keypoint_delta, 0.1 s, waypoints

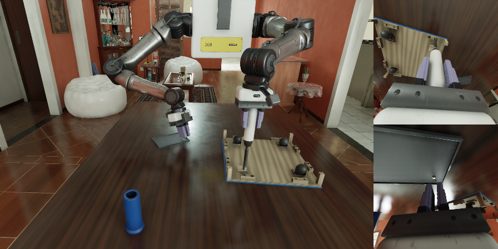R -6 430 912, 26 93 -26, 70 0 71, 9. L 192 254 625, -1 100 -3, -100 -1 1, 30. Base. Camera 466, 0 39 92, 100 -1 0

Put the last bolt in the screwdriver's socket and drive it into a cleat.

R499501501502499495507499502 L500499500529501499471501499 B500500500
